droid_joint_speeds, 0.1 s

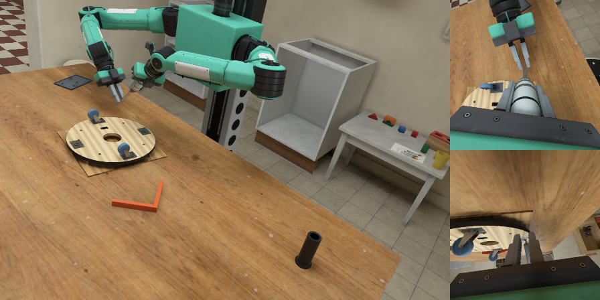R joints 71 57 -85 121 -80 47 -36, 474 -102 85, 0 71 -71, -100 0 1, 14. L joints 101 40 -102 120 -74 42 -44, 476 -2 182, -1 -65 -76, -89 35 -29, 35. Torso joints 535. Base. Camera 1305 999 752, -71 -47 -52, -63 75 19

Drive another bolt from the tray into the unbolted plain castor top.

[0.00, 0.00, 0.00, 0.00, 0.00, 0.00, 0.00, 0.88, 0.00, 0.00, 0.00, 0.00, 0.00, 0.00, 0.00, 1.00, 0.000, 0.000, 0.000, 0.00]
